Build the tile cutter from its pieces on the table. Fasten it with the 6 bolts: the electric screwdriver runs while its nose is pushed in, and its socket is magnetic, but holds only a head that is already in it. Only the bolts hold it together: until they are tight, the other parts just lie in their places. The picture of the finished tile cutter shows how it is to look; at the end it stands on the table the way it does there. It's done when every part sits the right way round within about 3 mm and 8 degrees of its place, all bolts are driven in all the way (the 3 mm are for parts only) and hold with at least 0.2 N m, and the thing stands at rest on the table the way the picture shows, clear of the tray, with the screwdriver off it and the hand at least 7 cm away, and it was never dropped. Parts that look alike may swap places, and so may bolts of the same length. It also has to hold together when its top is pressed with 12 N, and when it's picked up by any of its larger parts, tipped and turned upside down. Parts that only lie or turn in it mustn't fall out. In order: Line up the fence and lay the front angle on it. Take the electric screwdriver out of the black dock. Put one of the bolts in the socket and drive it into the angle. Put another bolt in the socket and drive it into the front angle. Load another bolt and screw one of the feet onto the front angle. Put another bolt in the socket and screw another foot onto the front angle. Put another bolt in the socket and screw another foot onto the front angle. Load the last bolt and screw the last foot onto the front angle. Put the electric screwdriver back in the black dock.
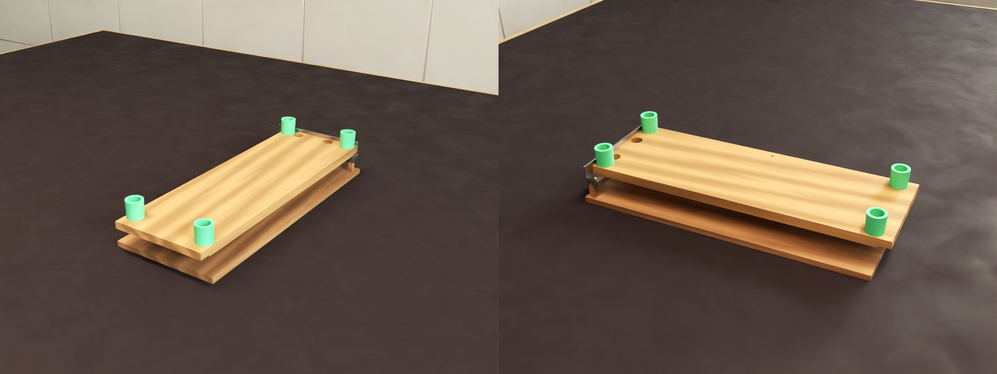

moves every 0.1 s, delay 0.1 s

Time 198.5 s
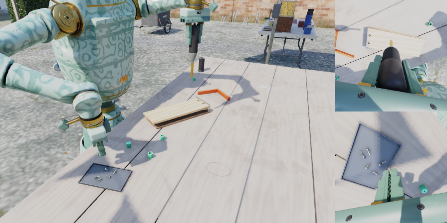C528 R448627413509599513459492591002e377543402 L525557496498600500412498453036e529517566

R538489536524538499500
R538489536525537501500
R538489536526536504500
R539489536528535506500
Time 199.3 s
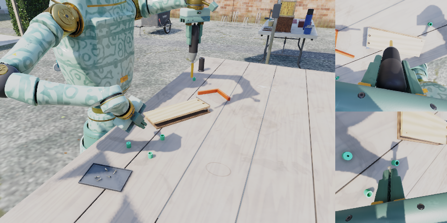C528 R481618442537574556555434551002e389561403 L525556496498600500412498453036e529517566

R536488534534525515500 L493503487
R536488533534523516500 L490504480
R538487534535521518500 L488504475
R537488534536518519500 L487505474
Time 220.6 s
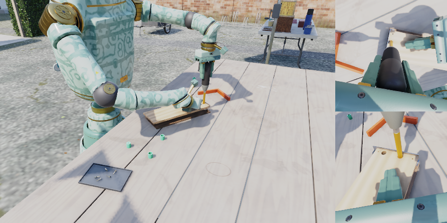C528 R533633510540552575589499454000e447587441 L543601517498600501412498453036e531546588

hold
hold
hold
L500505500
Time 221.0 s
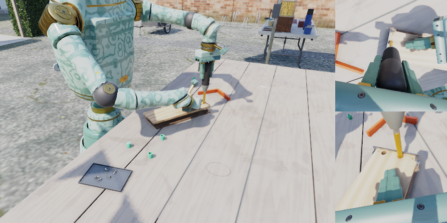C528 R533633510540552575589499454000e447587441 L543601517498600501412498453036e531546588

hold
hold
hold
hold
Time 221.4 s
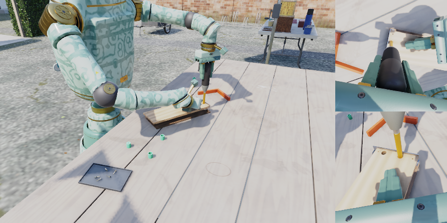C528 R533633510540552575589499454000e447587441 L543601517498600501412498453036e531547588

hold
L500505500
hold
hold
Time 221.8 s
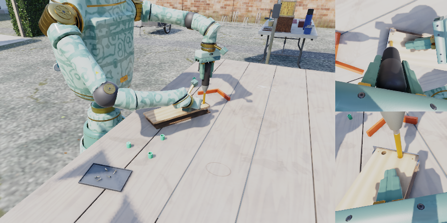C528 R533633510540552575589499454000e447587441 L543601517498600501412498453036e531547588

hold
hold
hold
L500505500
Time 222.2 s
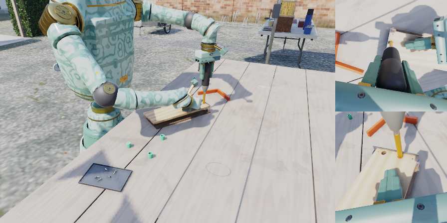C528 R533633510540552575589499454000e447587441 L543601517498600501412498453036e531547588

hold
hold
hold
hold
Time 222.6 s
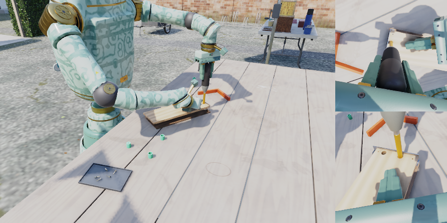C528 R533633510540552575589498454000e447587441 L543602517498600501412498453036e531547588

hold
hold
hold
hold
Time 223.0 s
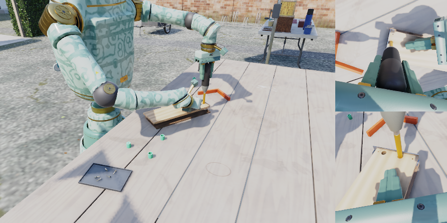C528 R533633510540552575589498454000e447587441 L543602517498600501412498452036e531547588

hold
L500505500
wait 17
L501504500
L500502500
L500499500
L500495500
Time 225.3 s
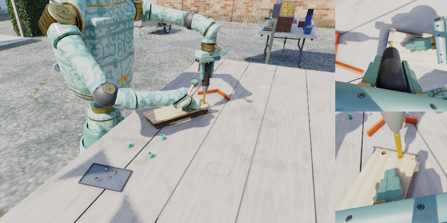C528 R533633510540552575589499454000e447587441 L543601517498600501412498453036e531547588

L500491500
L500486500
L500482500
L500482500
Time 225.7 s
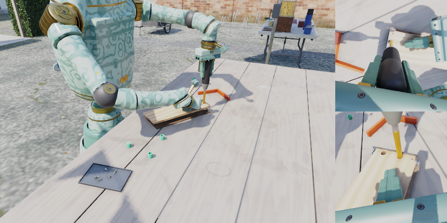C528 R533633510540552575589499454000e447587441 L543598517498600500412498453036e532545589

L501484500
L501487500
L500491500
hold
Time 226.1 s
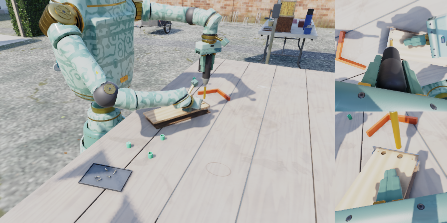C528 R533633510540552575589499454000e447587441 L543592517498600500412498453036e532540589

hold
hold
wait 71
L500498500
R498502499 L500493500
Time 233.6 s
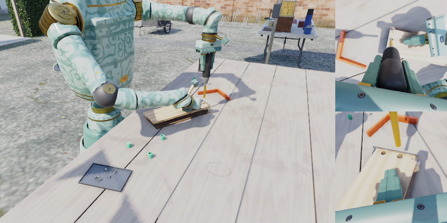C528 R533633510540552575589499454000e447587441 L543591517498600500412498453036e532540589

R498496499 L500488500
R497488497498500501500 L498481499
R495480494498499501500 L496476497
R488483485495499502500 L494475494
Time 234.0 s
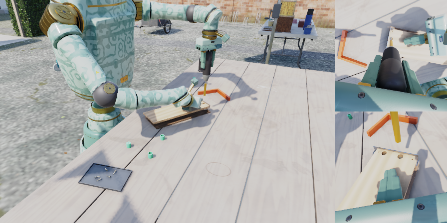C528 R533631509539554575589499454000e447585438 L543587517498600500412498453036e532537589

R482489475493499502500 L492479492
R476496467492499503500 L492482491
R471499462491499504500 L491481490
R470500460490499504500 L491481490
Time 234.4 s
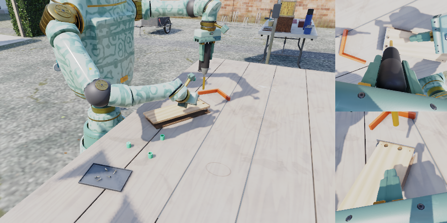C528 R526626499537561570589497455000e443579427 L541578514498600500412498453036e533531586

R469500459489498505514 L491481490
R469500460490498505506 L492482491
R469501459490498505493 L492482491
R469501459490498504500 L491482491
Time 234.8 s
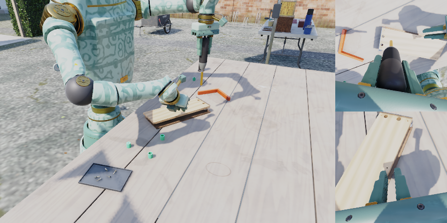C528 R513626482532573560590496457014e433571415 L537570510498600500412498453036e532525581

R469501459490498504500 L492481491
R468501459489498505500 L491481491
R469500459489499505500 L491481490
R470500459490499505500 L491482491
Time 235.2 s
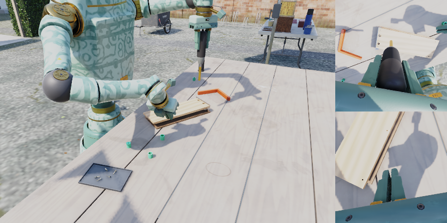C528 R500626464526583549591495459003e423564406 L534563506498600501412498453036e531519577

R470500458490498505504 L491482491
R470500458490498505500 L491481491e496491490
R469500458490498506500 L492481491
R469500458490498506500 L491481491
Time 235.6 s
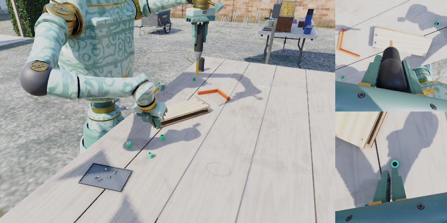C528 R488626447520591536592495462005e412556402 L530556502498600501412498453036e529514573

R469501459490498505503 L491484491500501500500
R470499458489498505500 L492482490
R469499459489498505500 L492484492
R469499459490498505500 L493490494
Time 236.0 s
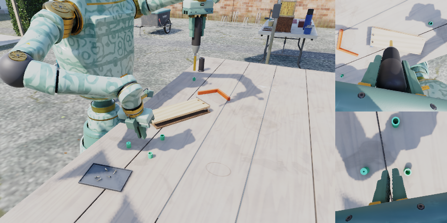C528 R475626429512597523593497465006e402550399 L527549498498600501411498454036e527509568

R469500460490499505503 L496498497
R470500459490499506500 L498505498
R471500462491498505500 L499509500
R476505468492498504500 L499511500
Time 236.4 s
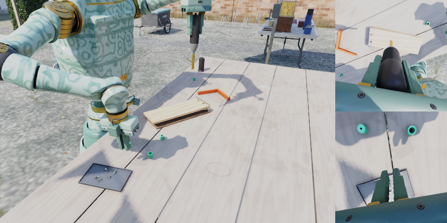C528 R462625411505600508594498467009e392545399 L525548496498600500411498453036e526507566

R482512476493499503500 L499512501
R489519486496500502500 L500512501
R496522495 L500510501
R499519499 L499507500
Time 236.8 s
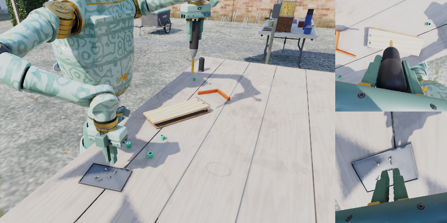C528 R454630400500600499595500469009e389544399 L525553496498600500411498454036e528511567

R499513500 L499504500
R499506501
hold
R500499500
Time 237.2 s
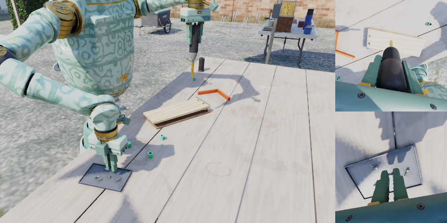C528 R454636400500600499595500469009e390547400 L525556496498600500411498454036e528513567

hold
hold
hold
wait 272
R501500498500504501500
